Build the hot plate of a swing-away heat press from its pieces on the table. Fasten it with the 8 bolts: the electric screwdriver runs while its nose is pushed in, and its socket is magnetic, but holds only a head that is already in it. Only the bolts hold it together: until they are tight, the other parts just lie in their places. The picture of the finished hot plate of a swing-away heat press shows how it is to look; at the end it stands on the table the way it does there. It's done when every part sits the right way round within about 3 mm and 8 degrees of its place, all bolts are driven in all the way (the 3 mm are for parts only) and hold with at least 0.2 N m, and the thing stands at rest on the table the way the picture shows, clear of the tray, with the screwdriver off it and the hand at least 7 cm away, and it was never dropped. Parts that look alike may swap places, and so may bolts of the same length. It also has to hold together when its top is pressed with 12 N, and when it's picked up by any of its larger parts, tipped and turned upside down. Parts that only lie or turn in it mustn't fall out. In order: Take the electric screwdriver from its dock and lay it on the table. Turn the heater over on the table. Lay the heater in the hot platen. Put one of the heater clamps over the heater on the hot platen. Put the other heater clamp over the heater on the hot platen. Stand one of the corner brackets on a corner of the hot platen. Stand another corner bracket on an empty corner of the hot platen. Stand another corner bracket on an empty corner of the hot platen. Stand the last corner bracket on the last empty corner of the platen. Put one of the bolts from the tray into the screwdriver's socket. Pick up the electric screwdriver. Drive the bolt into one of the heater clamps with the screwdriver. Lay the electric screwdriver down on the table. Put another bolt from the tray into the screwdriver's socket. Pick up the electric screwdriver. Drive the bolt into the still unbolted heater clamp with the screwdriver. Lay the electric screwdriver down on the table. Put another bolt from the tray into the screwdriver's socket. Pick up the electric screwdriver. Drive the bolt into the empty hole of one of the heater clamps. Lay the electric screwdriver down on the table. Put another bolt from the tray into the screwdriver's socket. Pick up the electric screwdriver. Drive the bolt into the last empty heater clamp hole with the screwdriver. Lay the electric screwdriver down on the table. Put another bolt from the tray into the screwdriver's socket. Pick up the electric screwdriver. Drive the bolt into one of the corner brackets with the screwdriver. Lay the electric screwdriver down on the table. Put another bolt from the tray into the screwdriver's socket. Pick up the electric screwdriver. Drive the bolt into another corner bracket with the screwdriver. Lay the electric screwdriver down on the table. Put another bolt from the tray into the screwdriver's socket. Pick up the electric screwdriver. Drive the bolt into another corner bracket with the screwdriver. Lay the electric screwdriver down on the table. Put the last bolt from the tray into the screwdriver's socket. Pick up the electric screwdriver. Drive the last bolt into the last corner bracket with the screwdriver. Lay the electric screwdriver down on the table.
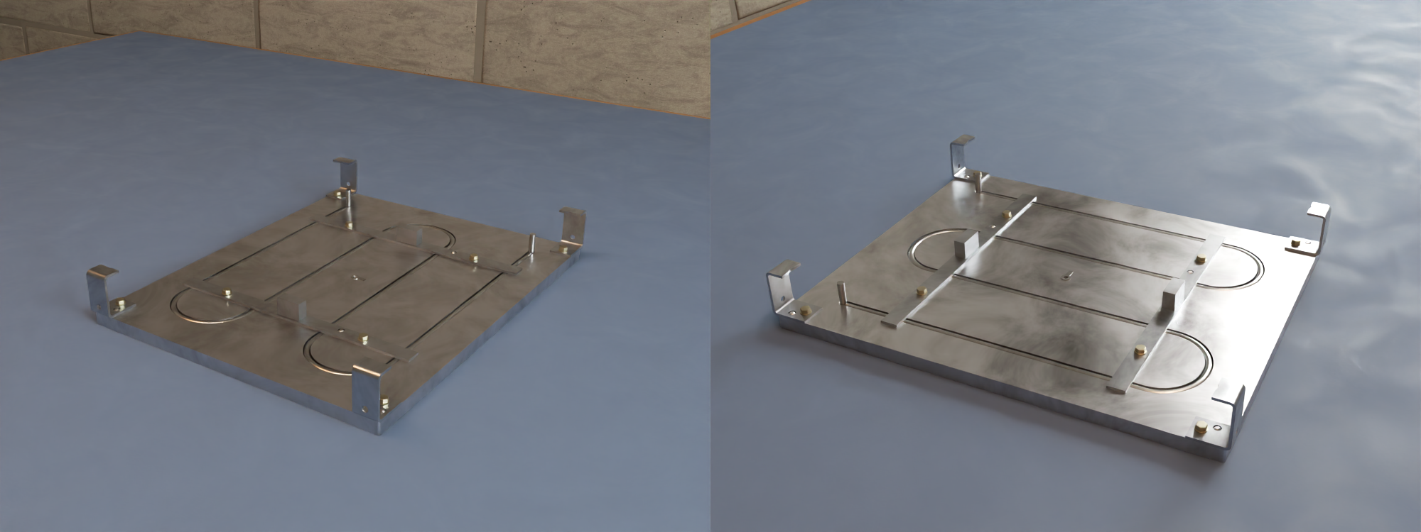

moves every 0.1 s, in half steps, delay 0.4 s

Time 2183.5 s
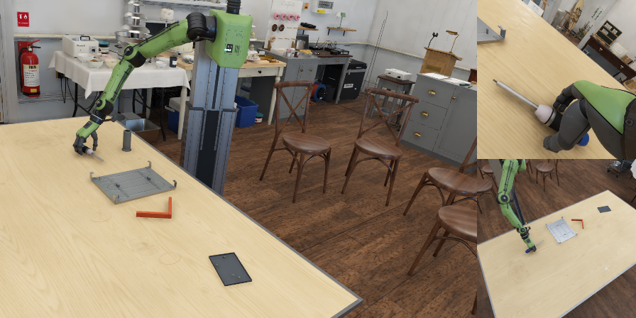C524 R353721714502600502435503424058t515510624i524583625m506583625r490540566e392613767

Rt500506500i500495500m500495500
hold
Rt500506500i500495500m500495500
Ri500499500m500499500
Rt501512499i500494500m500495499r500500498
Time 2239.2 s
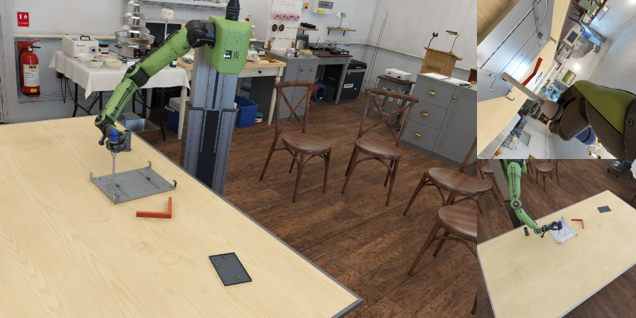C524 R398685651493502400600502493007t516537623i523559624m506559623r490543556e400632748

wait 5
R500496500
R500480502500494500500m500488493
R498460502498488500500
R483456495508488499500
R462464487522496502500m499489494
R450476481532504501500
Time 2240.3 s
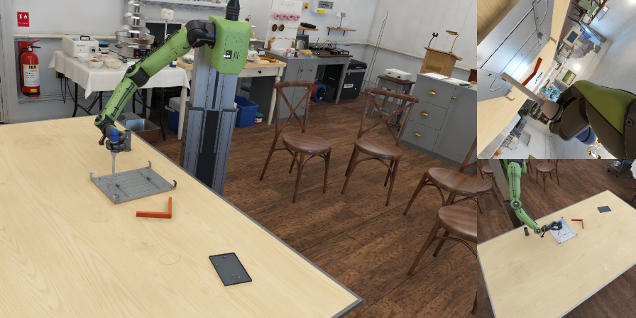C524 R398684651493502400600502493007t515537623i523559624m506558623r490543556e400632748

R450486485535510500500
R455496492535516500500m498490495
R458502497533518500500
R459506501531520497500t499520492
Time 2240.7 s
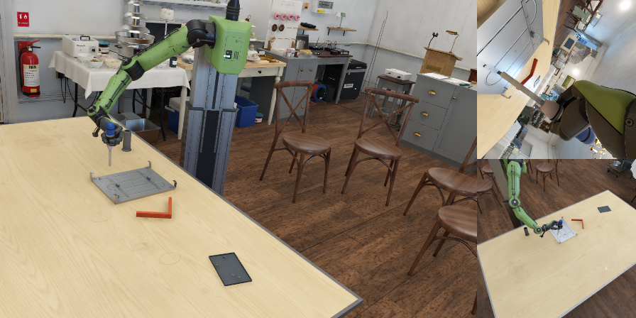C524 R393677649499512401600503499007t515537623i523559624m508558623r490543556e394624747

R459512505531522495500m498489494
R461512505529522495500
R466514510528524493500
R467516513526526492500
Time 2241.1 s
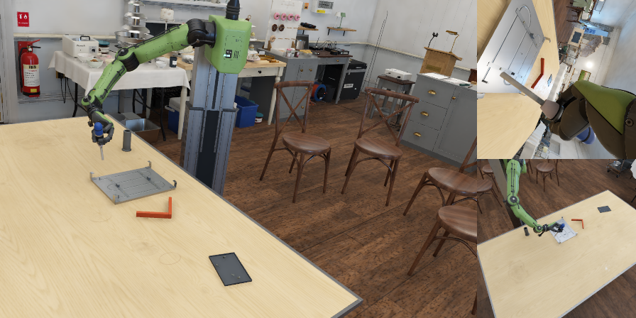C524 R383677648488535407599503489007t515537623i523559624m507558623r490543556e389614745

R469514517526526492500
R470516519524528492500t500520492
R472516520522530492500m500488493
R474516522520530489500
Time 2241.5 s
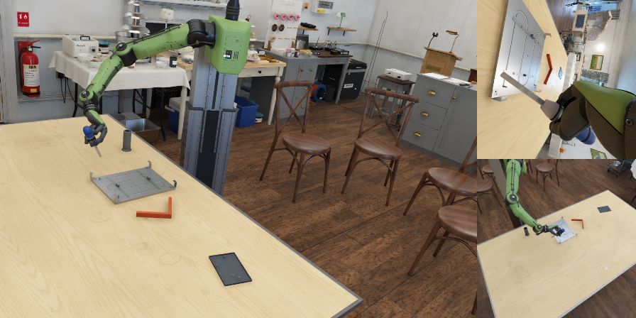C524 R374681650476555420596502473007t515537623i523559624m506558623r490543556e386608745

R476516524520530489500
R480518523518530489500m498490494
R481518525516530489500i498490497
R481518525516532489500
